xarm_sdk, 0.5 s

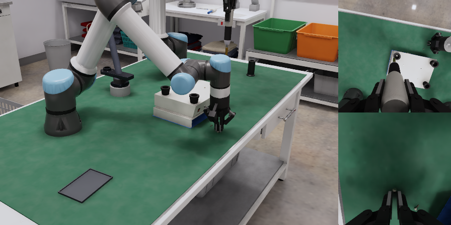R 594 -81 27, -2 14 -99, -99 -16 0, 8. L 492 152 417, 0 -1 -100, 17 -98 1, 34. Camera 1165 -1284 704, -51 75 -43, 83 56 1
right.set_servo_cartesian([593.7, -81.4, 26.5, -180.0, 8.0, -80.9])
right.set_gripper_position(79)
left.set_servo_cartesian([492.0, 152.1, 417.4, 179.5, 0.0, 10.0])
left.set_gripper_position(343)

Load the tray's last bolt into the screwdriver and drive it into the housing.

right.set_servo_cartesian([593.7, -81.4, 25.5, -180.0, 7.9, -81.2])
right.set_gripper_position(0)
left.set_servo_cartesian([492.0, 152.1, 418.4, 179.5, 0.0, 10.0])
left.set_gripper_position(245)
